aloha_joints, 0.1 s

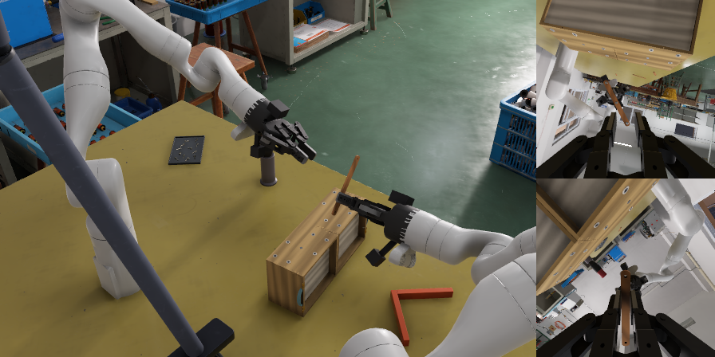R joints -33 61 -42 125 -76 52 129, 396 -42 221, -1 100 -6, -74 3 67, 12. L joints -51 53 -64 116 -38 41 106, 433 114 257, -1 -94 -35, 97 8 -24, 26. Camera -348 -544 945, 57 56 -60, 68 -73 -4
[-0.888, 0.921, -1.111, 2.029, -0.660, 0.717, 1.852, 0.30, -0.576, 1.073, -0.729, 2.190, -1.325, 0.900, 2.255, 0.13]

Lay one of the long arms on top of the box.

[-0.880, 1.022, -1.111, 2.059, -0.736, 0.684, 1.842, 0.30, -0.546, 1.128, -0.756, 2.194, -1.404, 0.896, 2.296, 0.09]
